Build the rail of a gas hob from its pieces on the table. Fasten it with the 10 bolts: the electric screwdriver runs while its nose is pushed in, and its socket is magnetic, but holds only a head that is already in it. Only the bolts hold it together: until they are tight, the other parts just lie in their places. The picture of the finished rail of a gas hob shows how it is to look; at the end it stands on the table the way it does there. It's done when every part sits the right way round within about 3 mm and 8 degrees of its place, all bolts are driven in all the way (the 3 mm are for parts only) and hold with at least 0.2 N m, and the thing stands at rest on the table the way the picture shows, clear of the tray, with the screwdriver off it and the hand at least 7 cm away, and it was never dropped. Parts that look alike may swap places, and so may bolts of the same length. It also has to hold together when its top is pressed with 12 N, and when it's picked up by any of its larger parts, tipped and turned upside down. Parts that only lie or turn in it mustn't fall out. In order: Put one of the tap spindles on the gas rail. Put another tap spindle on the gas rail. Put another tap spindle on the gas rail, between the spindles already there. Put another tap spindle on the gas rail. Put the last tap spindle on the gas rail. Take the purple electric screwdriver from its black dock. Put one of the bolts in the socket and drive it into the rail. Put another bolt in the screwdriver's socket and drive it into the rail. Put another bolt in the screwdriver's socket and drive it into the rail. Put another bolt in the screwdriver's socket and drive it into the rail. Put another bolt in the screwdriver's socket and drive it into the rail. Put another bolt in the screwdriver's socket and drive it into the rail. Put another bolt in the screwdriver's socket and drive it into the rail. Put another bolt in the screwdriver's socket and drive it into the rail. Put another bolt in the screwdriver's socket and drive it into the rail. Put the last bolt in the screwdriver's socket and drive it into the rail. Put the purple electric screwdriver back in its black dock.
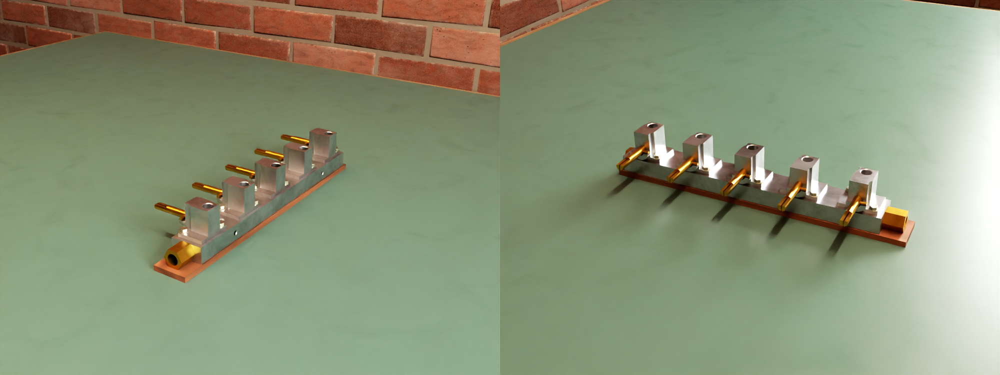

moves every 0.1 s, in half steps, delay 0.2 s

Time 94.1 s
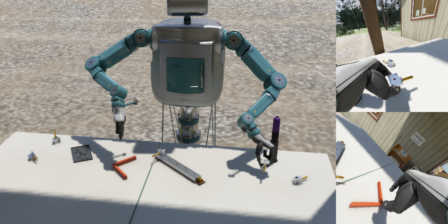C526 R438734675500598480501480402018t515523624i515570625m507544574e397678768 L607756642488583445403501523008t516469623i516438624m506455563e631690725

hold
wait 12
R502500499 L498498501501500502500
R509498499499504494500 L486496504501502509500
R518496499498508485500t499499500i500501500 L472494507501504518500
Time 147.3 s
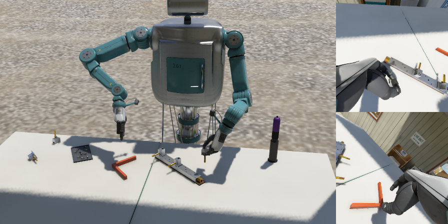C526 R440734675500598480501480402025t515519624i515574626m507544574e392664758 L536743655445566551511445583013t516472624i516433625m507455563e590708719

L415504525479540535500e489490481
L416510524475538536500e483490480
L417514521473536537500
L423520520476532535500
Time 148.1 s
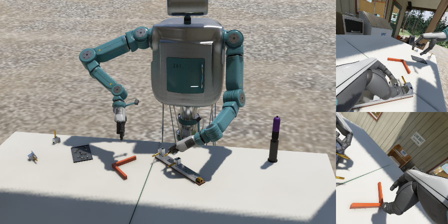C526 R440735675500598480501480402025t515519624i515574626m507544574e392664758 L500747665448558563573493568013t515472624i516433625m507455563e577704711

L497518502
L498510501500502500500
L500508500
hold
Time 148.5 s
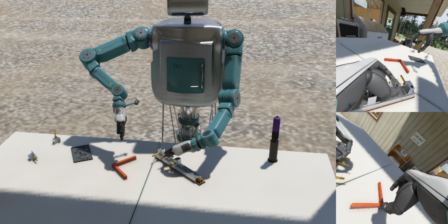C526 R440734674500598480501480402025t515519624i515574626m507544574e392664758 L496753666447558562575499566013t515472624i516433625m507455563e572703710

hold
L500500500
hold
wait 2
Lt502488497
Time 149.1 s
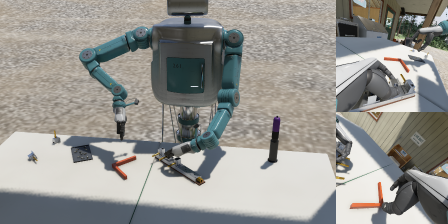C526 R440734674500598480501480402025t515519624i515574626m507544574e392664758 L496754666448558562576499565013t515472624i516433625m507455563e571702709

hold
hold
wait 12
L501502502497498499500
L502504503495498496500
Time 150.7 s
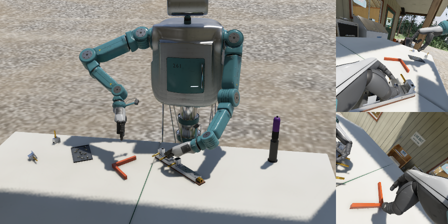C526 R440734675500598480501480402025t515519624i515574626m507544574e392664758 L496754666448558562576499565013t516472624i516433625m507455563e571702709

L502506503495500496500
L501506502
L500506500
L500504500
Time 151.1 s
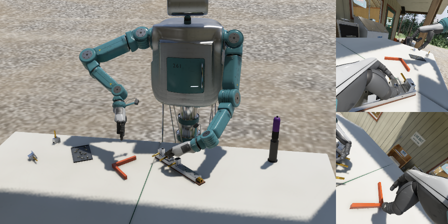C526 R440734675500598480501480402025t515519624i515574626m507544574e392664758 L497755667448561561576499566013t516472624i516433625m507455563e572703711

L500506500
L500506500
L500506500
L500506500t501489497
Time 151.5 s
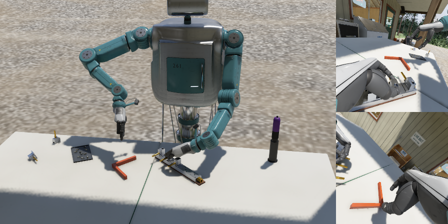C526 R440734675500598480501480402025t515519624i515574626m507544574e392664758 L497756667449561561576499565012t516472624i516433625m507455563e572703711

L500506500
L500500500
Lt500488497
hold
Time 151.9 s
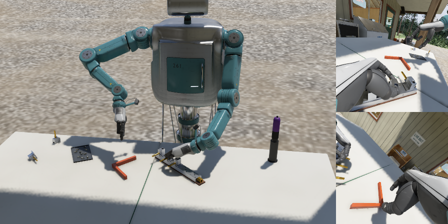C526 R440734675500598480501480402025t515519624i515574626m507544574e392664758 L497757666448561560576499565013t516472624i516434625m507455563e571702710

hold
hold
hold
Lt501490497i501508498
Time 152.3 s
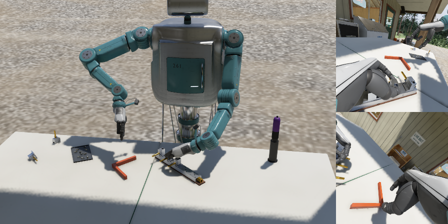C526 R440734675500598480501480402025t515519624i515574626m507544574e392664758 L497757667449561560576499565013t516472624i516434625m507455563e571703710

L499498503t500496499i500503499
Lt500501500i500499500
L500498500i500499500
Lt500502500i500499500
Lt500503500i500498500
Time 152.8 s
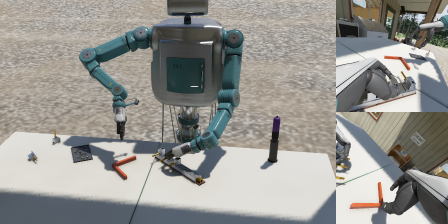C526 R440734675500598480501480402025t515519624i515574626m507544574e392664758 L497757667449561560576499565015t515473624i516432625m507455563e572703711

Lt500507500i500495500m500500502
Lm500501506
Lm500502507
Lm500501507
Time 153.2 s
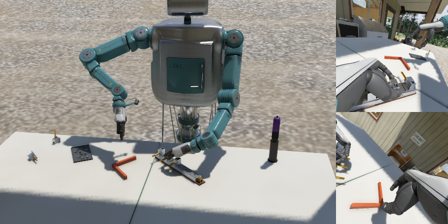C526 R440734675500598480501480402025t515519624i515574626m507544574e392664758 L497756667449561561576499565021t515478624i516428625m507455564e572703711

Lm500500506
hold
hold
L505492492
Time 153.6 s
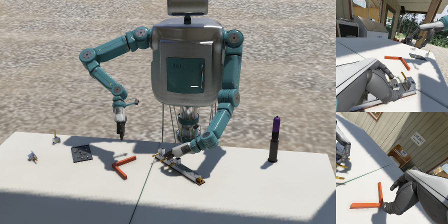C526 R440734675500598480501480402025t515519624i515574626m507544574e392664758 L497756667449561561576499565024t515480624i516426625m507457573e572703711

L514486485
L524484474
L528486469
L519490477
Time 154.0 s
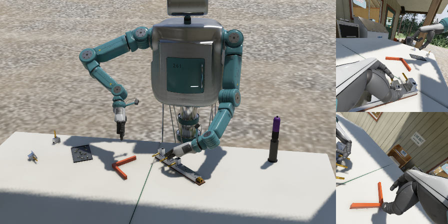C526 R440734675500598480501480402025t515519624i515574626m507544574e392664758 L499754665449561561576499565024t515480624i516426625m507457574e572702710

hold
L502500499
hold
hold
hold
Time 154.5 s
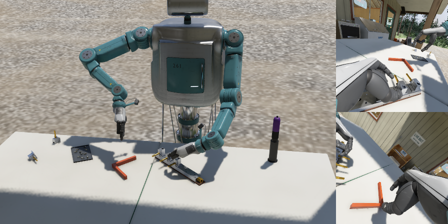C526 R440734675500598480501480402025t515519624i515574626m507544574e392664758 L502753661449561561576499565024t515480624i516426625m507457574e573700707

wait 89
Re503516512
Re506530522
Re510534524
Re511534523
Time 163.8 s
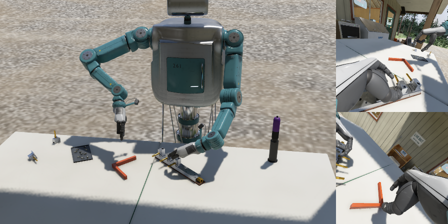C526 R440734675500598480501480402025t515519624i515574626m507544574e393667760 L502753661449561560576499565024t515480624i516426625m507457574e574700707

Re512538525
Re515540526
Re520542526
Re522544526
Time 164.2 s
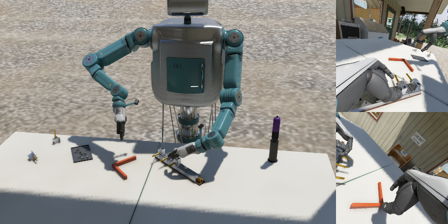C526 R440734675500598480501480402025t515519624i515574626m507544574e395673764 L502753661449561560576499565024t515480624i516426625m507457574e573700707

Re527548526
Re532550527
Re539552526
Re545554525
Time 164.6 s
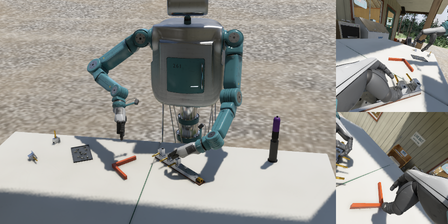C526 R440734674500598480501480402025t515519624i515574626m507544574e399682770 L502753661449561560576499565024t515480624i516426625m507457574e574700707

Re554558524
Re561558520
Re566556517
Re573556513
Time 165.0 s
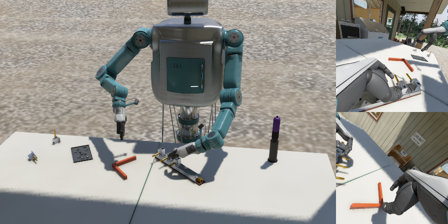C526 R440734674500598480501480402025t515519624i515574626m507544574e409694775 L502753661449561560576499565024t515480624i516426625m507457574e573700707

Re574550508
Re549530504
hold
hold
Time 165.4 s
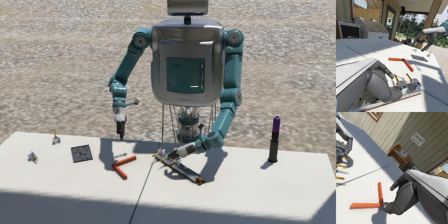C526 R440734674500598480501480402025t515519624i515574626m507544574e423705778 L502753661449561561576499565024t515480624i516426625m507457574e574700707

hold
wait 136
R498500501
R490502506501506497500 L500492500
R477506511503514494500t500501501i500499500 L500484500498500501500
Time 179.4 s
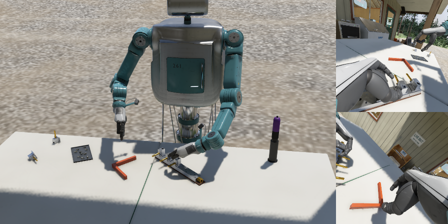C526 R440734674500598479501479402025t515519624i515574626m507544574e426707778 L502753661449561560576499565024t515480624i516426625m507457574e573700707

R454514525507528489500t500503500i500496499 L504472507491506505500
R434518534512538486500t501508499i501492499m500500497 L508464514480512509500
R420516542513546483500t500501500i499500500m500500501 L512462521470518516500
R416514547510550482500i500502500m500500501 L517464525461522521500
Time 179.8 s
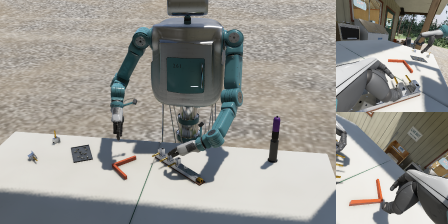C526 R434736677502598482490482402023t515520624i515573625m507544574e427707781 L502750661449562560577502564024t515480624i516426625m507456574e576702708

R416518550509550483500 L520462530453524523500
R416522550508552486500t500499500i500500501 L521460532450526525500e546514526
R417524549506552487500t500505499i500496500m500500499 L521462532452524526500
R416524547505552488500t501509499i501491499m500500497 L521466532452520526500
